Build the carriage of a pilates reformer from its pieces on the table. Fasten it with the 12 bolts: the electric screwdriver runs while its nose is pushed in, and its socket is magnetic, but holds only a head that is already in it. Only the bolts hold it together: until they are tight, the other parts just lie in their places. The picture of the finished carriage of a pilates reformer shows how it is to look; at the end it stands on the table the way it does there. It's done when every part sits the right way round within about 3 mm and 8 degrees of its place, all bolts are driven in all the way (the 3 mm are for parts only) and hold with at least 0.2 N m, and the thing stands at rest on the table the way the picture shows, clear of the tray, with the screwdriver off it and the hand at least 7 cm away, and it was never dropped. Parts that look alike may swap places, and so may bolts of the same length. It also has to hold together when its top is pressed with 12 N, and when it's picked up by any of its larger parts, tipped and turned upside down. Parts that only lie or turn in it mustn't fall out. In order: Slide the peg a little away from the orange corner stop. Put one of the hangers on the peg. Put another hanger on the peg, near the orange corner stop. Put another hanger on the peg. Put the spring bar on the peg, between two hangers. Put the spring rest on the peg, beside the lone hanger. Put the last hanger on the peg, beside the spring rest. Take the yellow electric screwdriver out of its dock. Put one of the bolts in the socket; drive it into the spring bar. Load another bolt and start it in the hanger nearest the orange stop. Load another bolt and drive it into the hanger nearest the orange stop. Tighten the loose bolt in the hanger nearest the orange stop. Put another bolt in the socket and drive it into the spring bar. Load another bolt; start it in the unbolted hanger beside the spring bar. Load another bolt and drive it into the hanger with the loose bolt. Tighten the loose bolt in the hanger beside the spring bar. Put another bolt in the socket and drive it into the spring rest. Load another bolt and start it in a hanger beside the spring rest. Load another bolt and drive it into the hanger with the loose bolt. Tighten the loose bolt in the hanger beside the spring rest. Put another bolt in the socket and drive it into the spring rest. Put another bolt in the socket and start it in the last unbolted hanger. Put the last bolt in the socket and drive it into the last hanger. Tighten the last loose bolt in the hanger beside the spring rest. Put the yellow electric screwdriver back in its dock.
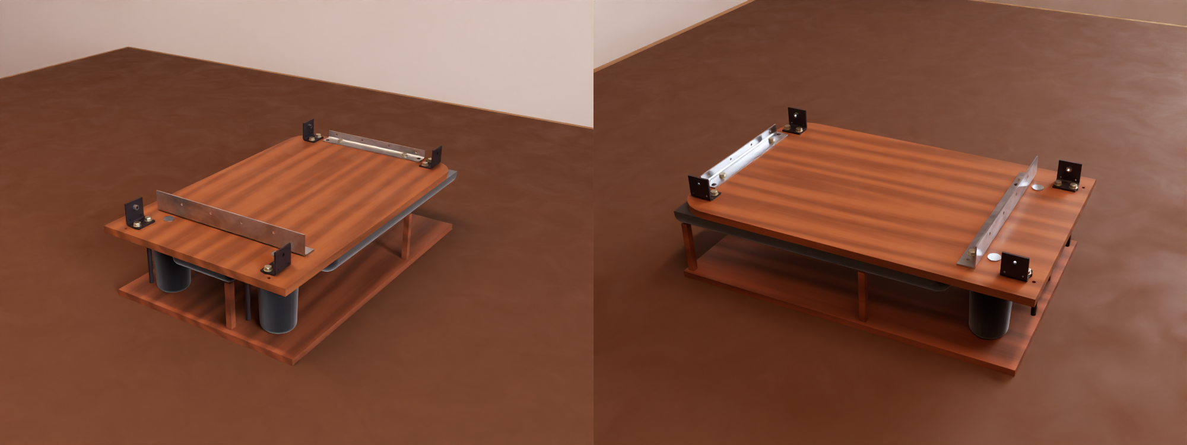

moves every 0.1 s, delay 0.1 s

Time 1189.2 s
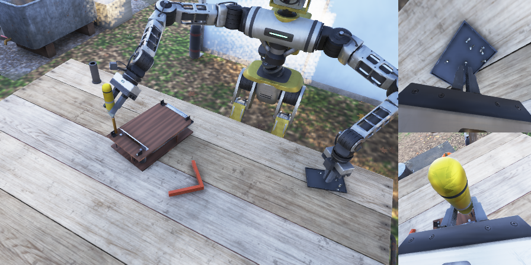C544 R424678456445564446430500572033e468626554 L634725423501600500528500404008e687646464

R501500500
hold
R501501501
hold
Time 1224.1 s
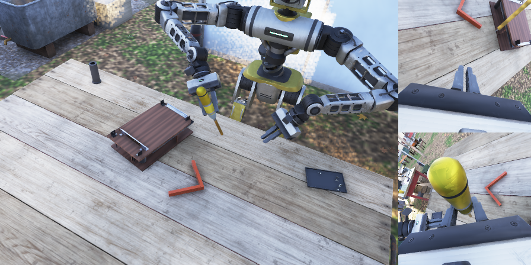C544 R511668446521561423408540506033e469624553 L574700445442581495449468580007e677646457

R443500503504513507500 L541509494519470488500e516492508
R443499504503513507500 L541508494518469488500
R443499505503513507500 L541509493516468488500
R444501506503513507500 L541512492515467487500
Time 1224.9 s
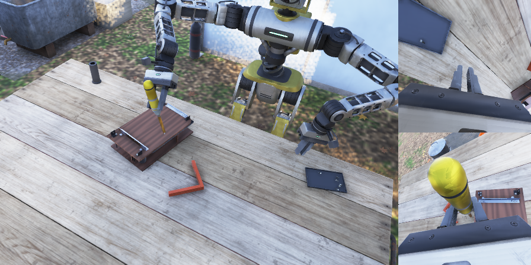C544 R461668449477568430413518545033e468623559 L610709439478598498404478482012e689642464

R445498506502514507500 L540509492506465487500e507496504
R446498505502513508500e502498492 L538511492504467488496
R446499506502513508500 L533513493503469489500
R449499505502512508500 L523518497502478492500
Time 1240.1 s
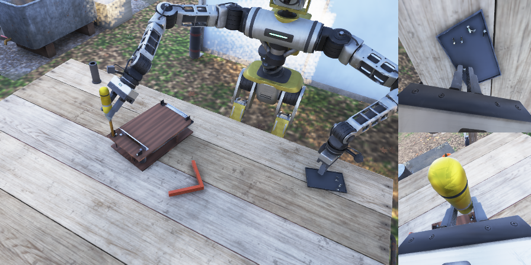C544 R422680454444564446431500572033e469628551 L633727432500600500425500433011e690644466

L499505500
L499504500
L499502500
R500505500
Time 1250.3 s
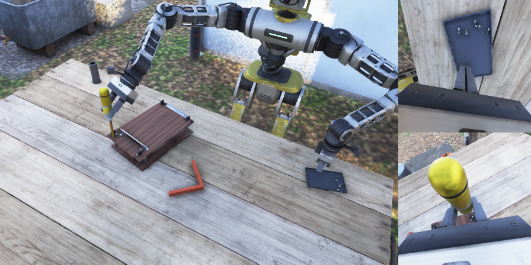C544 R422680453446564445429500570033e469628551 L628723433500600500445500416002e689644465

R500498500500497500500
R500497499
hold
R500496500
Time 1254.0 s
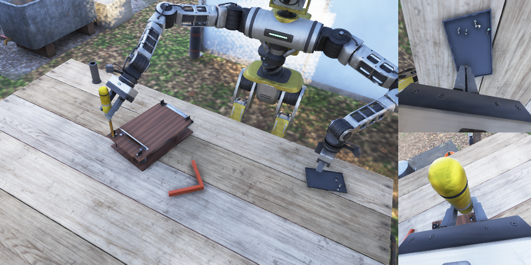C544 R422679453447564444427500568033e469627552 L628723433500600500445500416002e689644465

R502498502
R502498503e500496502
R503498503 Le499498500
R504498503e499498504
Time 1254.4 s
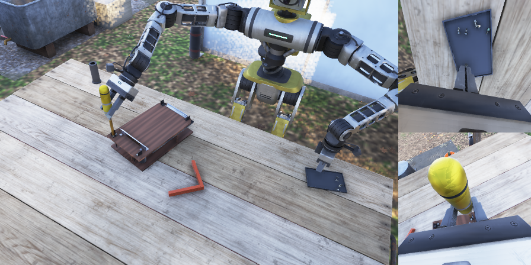C544 R422678454447564444427500568033e469625553 L628723433500600500445500416002e689645465

R503499503
R502502504
R502498503
R502499503
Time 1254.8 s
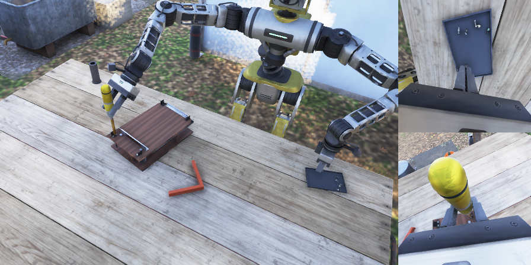C544 R424678455448564444427500568033e468626555 L628723433500600500445500416002e689645465

hold
R501500501
R501501501
R501502501
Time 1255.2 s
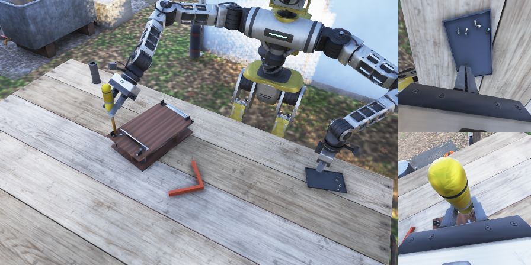C544 R424678456447564444427500568033e468626555 L628723433500600500445500416002e689645465

hold
R500500500
R500500500
R500501500
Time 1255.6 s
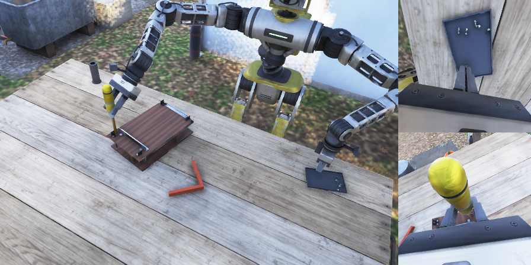C544 R424679456447564444427500568033e468627555 L628723433500600500445500416002e689645465

hold
hold
R500501500
hold
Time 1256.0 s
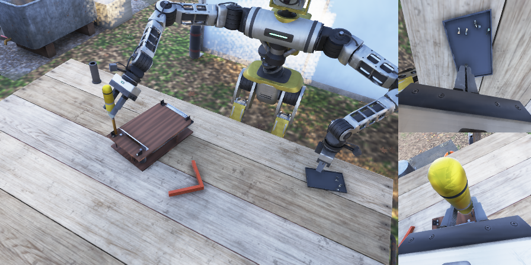C544 R424679456448564444427500568033e468627555 L628723433500600500445500416002e689645465

hold
hold
hold
hold
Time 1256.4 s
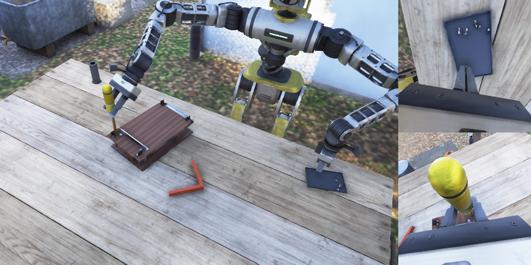C544 R424679456447564444427500568033e468627555 L628723433500600500445500416002e689645465

hold
hold
hold
hold
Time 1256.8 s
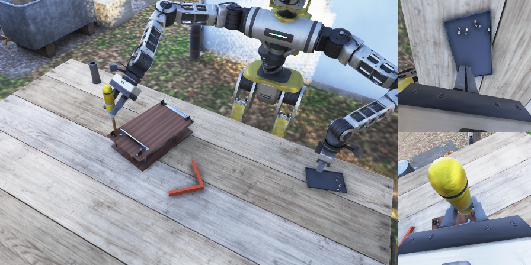C544 R424679456447564444427500568033e468627555 L628723433500600500445500416002e689645465

hold
hold
R500503501
R500504501
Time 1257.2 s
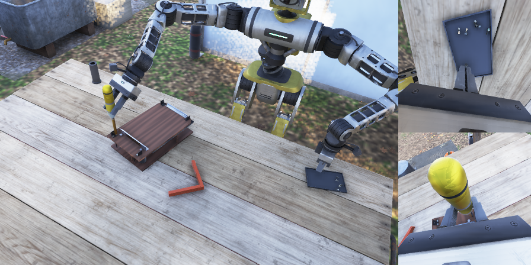C544 R424679456447564444427500568033e468627555 L628723433500600500445500416002e689645465

R500505500
R500506500
R500506500
R500505500
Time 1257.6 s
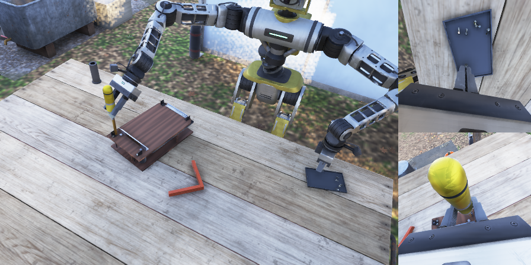C544 R424680456447563444427500568033e468627555 L628723433500600500445500416002e689645465

R500505499
hold
hold
R500505499
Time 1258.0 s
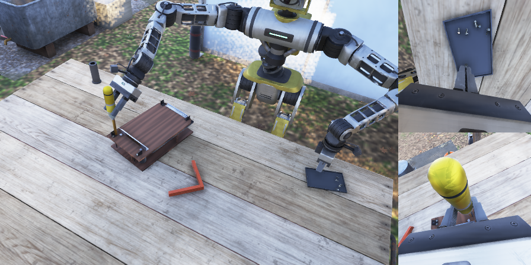C544 R424681456447564444427499568033e468627555 L629723433500600500445500416002e689645465

hold
R500505500
R500505500
hold
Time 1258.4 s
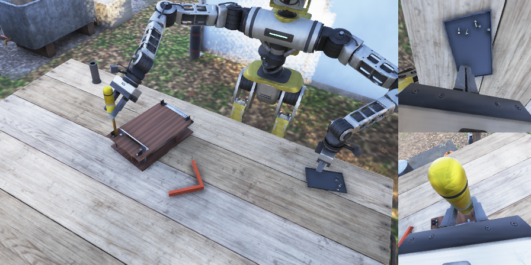C544 R424681456447564444427499568033e468627555 L629723433500600500445500416002e689645465

hold
R500505499
R499505499
hold
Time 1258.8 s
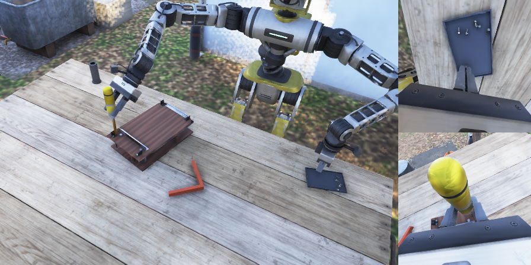C544 R424681456447564444427499568033e468628555 L629723433500600500445500416002e689645465

hold
R500504500
hold
hold
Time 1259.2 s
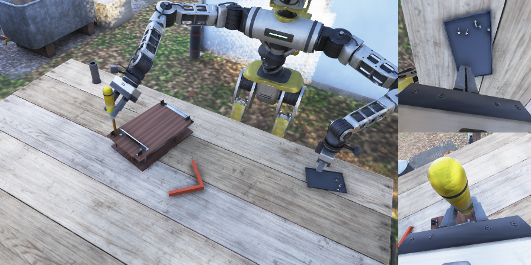C544 R424681456447564444427499568033e468628555 L629723433500600500445500416002e689645465

R500505500
hold
hold
R500504499
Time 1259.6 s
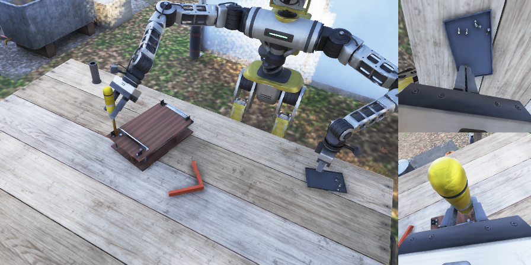C544 R424681456448563443426500567033e468628555 L628723433500600500445500416002e689645465

R500502499
R500501499
R499500499
R499499499
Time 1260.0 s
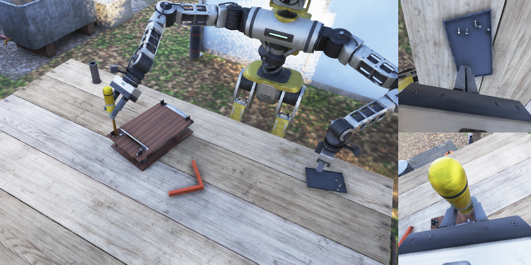C544 R424681456447564444427499568033e468628555 L628723433500600500445500416002e689645465

hold
hold
hold
hold
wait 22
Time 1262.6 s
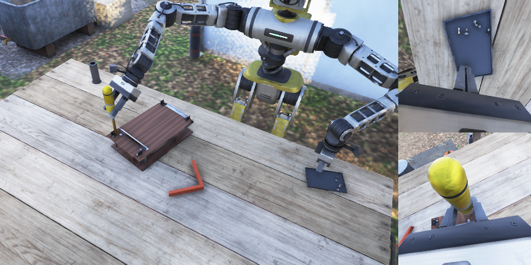C544 R424680456447564444427500568033e468627555 L628723433500600500445500416002e689645465

hold
hold
hold
R500500500499498500500
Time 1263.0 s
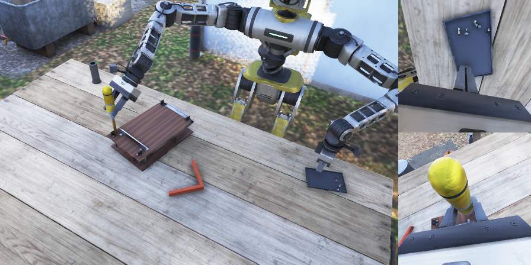C544 R424680456447564444427500568033e468627555 L628723433500600500445500416002e689645465

R500500500499495500500
R500499500
R500499500500498500500
R501498500
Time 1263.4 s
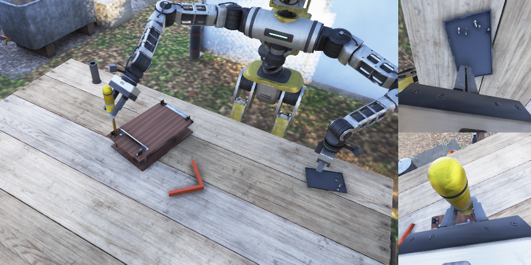C544 R424680456450564441424500565033e468628556 L628723433500600500445500416002e689645465

hold
R500497500
R500496500
R501495500
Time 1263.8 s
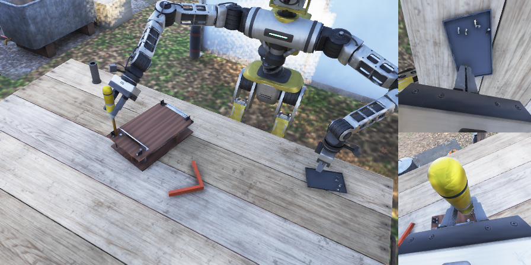C544 R424680456451564441423500564033e468628556 L628723433500600500445500416002e689645465

R501495500
hold
R500499500
hold
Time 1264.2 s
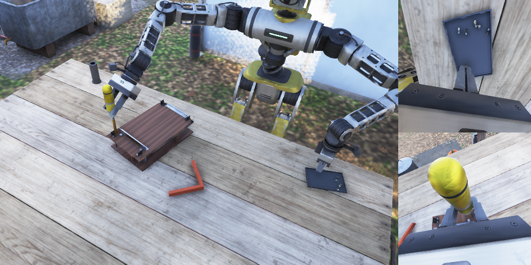C544 R424679456451564441423500564033e468627556 L628723433500600500445500416002e689645465

hold
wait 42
R500498500 L499500500500501501500
R500496500 L493498502500506502500
R500494500 L486496503499513504500e497497498
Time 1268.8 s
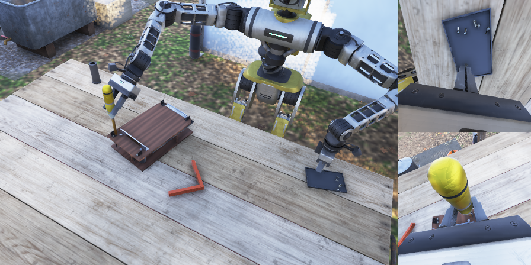C544 R424679456451564441423500564033e468627556 L627723433499600500442499418002e689645465

R501491500 L477494505498522508500
R501489500 L471492507497529510500
R501488500 L468491507496532510500
R501488501 L468490506494532511500
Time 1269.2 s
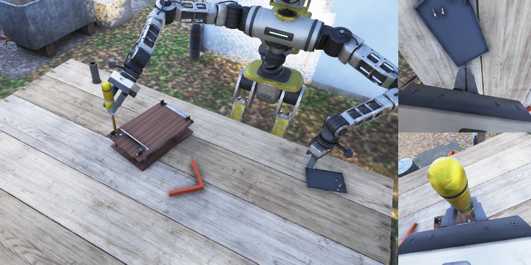C544 R424675456451564441423500564033e468625557 L615719435485599499416487448002e687645463

R500490501 L467491507493532511500
R501492500 L466491509492532511500
R509493498500498499500 L466489509490531511500
R522493497499495497500 L467488510489531510500e493499494
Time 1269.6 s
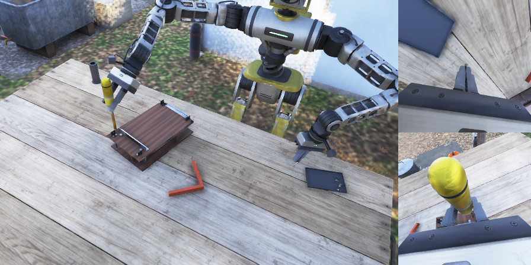C544 R426672456452564441423500563033e468624558 L600715439469595497405469495002e684646462

R535490495498492495500 L467488510488530510500
R545487493498490494500e500494508 L466489509487530510500
R550484493498489493500 L466490508485530510500
R551483495498489493500 L467490507484529511500
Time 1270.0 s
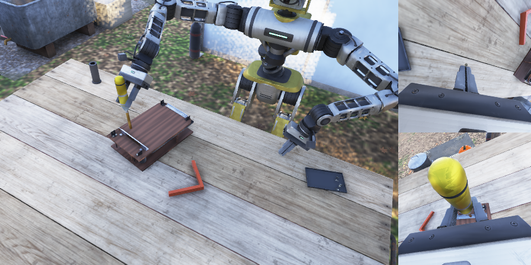C544 R441668453464566434416508554033e467623560 L587711442456590497417460539002e681646459

R551483495498489493500 L466490508483528511500
R552485495498488493500e500494503 L466490508482527510500
R552488494498488493500 L466490508481526510500
R551490494497488492500 L466490507480525510500
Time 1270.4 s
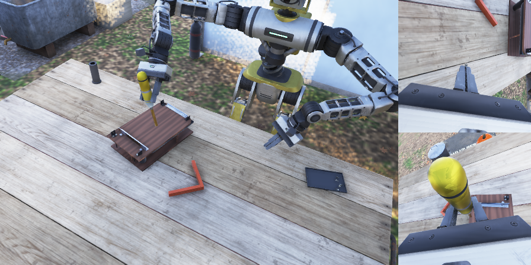C544 R467660451485567427409520536033e467620563 L570706446439579496453468582002e674648456

R552494494497488492500 L467490508478524510500
R553494494497488493500 L468489508477523509500
R554495494497488493500e502497491 L474491507481519508500
R555497494497488493500 L480493504486514506500e488499495
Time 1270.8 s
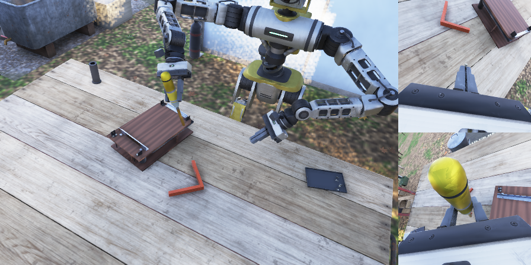C544 R490658449506564423407531518033e468620560 L556701449428569495487494599002e667651454

R553499494497488493500 L488494502493507503500
R552501496497488492500 L495495500498502501500
R551503496496488492500
R552503496496489493500 L500499500
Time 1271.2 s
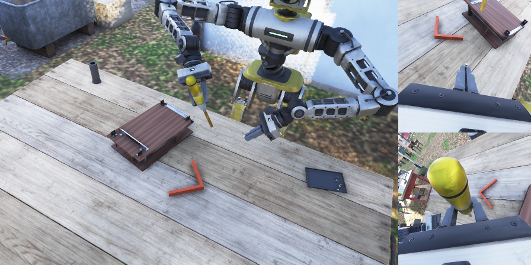C544 R513659446527558424409542500033e469621554 L553700449426567495493500600002e665650452

R551505497496489493500e504504481
R547507498496490494500
R535511500498494496500
R521513500
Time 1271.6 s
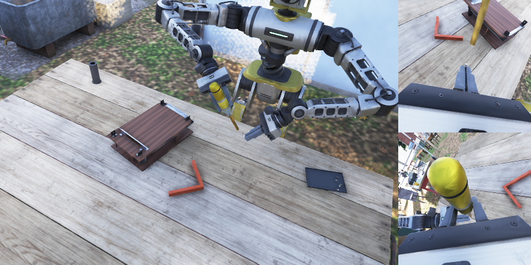C544 R533662445542552426414549486033e470624546 L553699449426567495493500600002e665650452

R511512500
R507510500
R504506500
R501503500
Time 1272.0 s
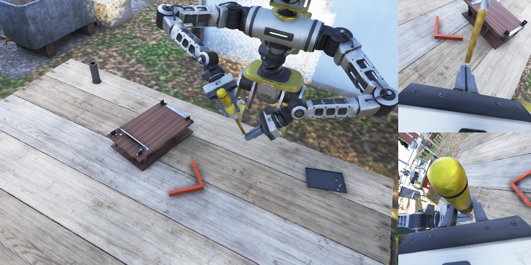C544 R536667445543552426414550486033e471627544 L553700449426567495493500600002e665650452

R500501500
hold
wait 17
L501499500
L500498500
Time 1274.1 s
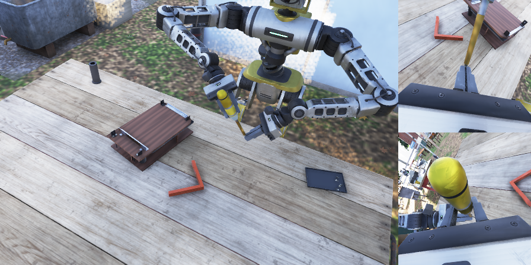C544 R536668445542552426414550486033e471627543 L553699449426567495493500600002e665650452

L500497501
L499497501
L499497500
L499497500
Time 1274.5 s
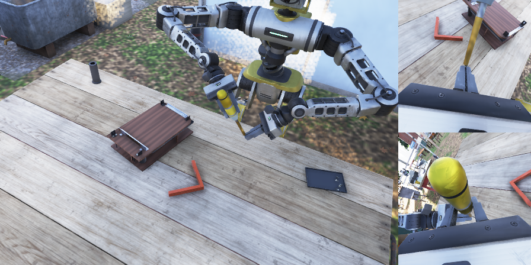C544 R536668445542552426414550486033e471627543 L553698449426567495493500600002e665649452

L499497499
R500500501500499500500 L499497500
L498496500
L497494499
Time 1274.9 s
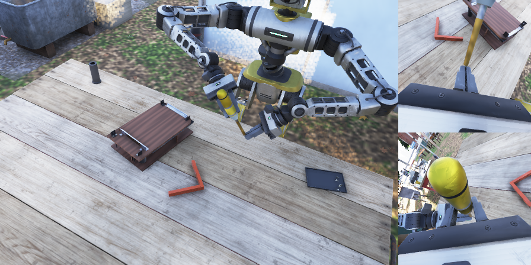C544 R536667445543552426415550485033e471627544 L552698449426568495493500600002e664649452

L496492499
L496491499
L495491500
L495491500
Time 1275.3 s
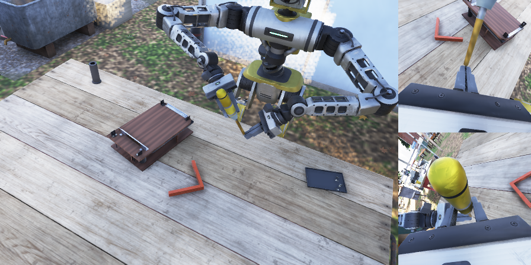C544 R536667445543551426414549485033e471627544 L552697449427568495493499600002e664648452

L496493500
hold
hold
L499497500
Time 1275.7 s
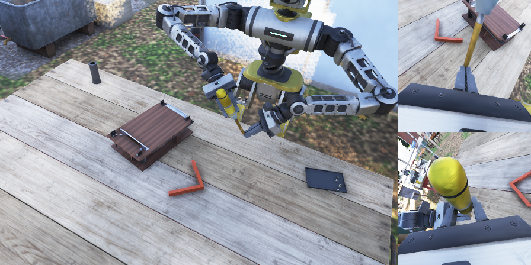C544 R536667445543552426414549485033e471626544 L551695449427568495493500600002e663648451

L500500500
L501501500
L501501500
L500501500
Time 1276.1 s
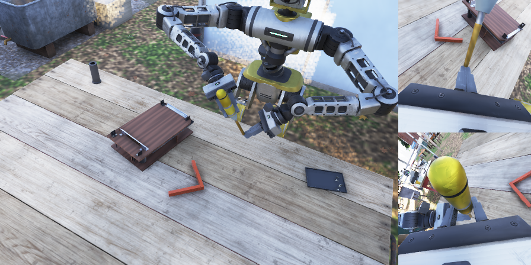C544 R536667445543552426414549485033e471627544 L552696449426568495493499600001e664649452

hold
R502500501
hold
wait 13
L500500499500500500514
